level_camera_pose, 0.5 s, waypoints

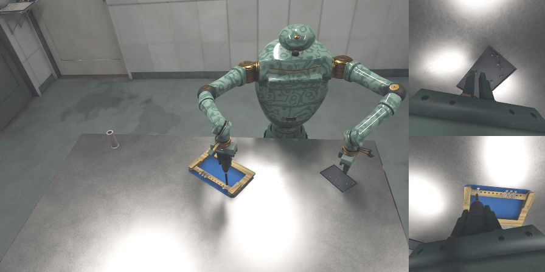R -22 1093 1031, -1 100 -2, -91 0 41, 35. L 553 1234 1059, 1 100 0, -59 1 -81, 11. Base. Camera 1282, -7 66 74, 99 11 0
R495773508499600498409500541035 L638809515501600500441501419011 B500500500

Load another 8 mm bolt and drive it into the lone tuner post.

R495771508499600498409500541025 L638808515501600500441501419011
